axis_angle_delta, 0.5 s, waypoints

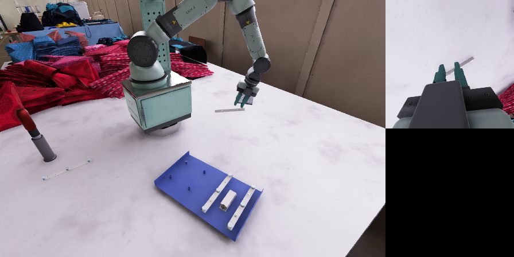R 179 357 89, -28 -17 -95, -65 -69 31, 24. Camera 772 -308 553, -69 44 -58, 56 83 -3

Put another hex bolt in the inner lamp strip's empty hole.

position: -11.8 16.7 -2.6; rotation: 0.82 -0.37 0.43 12.1
